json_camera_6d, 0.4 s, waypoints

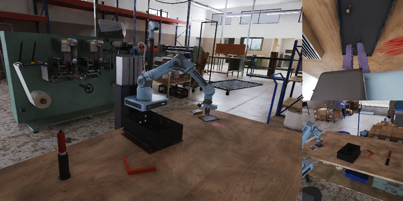R 448 103 1568, -1 95 32, 68 24 -70, 10. Base. Camera 559, 4 -96 -28
{"arm": {"position": [0.448, 0.103, 1.568], "rotation": [0.736, -0.208, 0.644, 0.677, 0.242, -0.695], "gripper": 0.010}, "base": [0.000, 0.000, 0.000]}

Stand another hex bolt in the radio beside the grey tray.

{"arm": {"position": [0.452, 0.109, 1.556], "rotation": [0.716, -0.164, 0.679, 0.697, 0.230, -0.679], "gripper": 0.010}, "base": [0.000, 0.000, 0.000]}
